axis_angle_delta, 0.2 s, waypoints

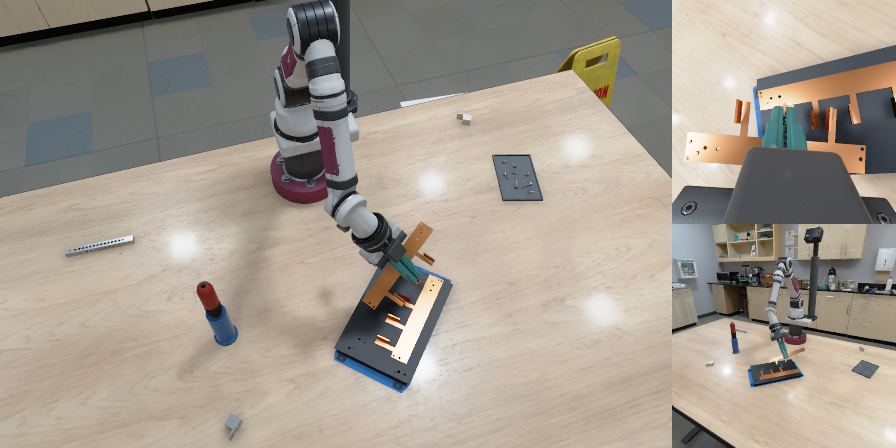R 388 121 92, 22 50 -84, 51 -79 -34, 2. Camera 839 -153 972, -57 15 -81, 29 96 -2

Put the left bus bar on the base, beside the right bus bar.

position: 2.1 -2.8 -1.4; rotation: -0.57 -0.64 0.51 15.7; gripper: 0.0
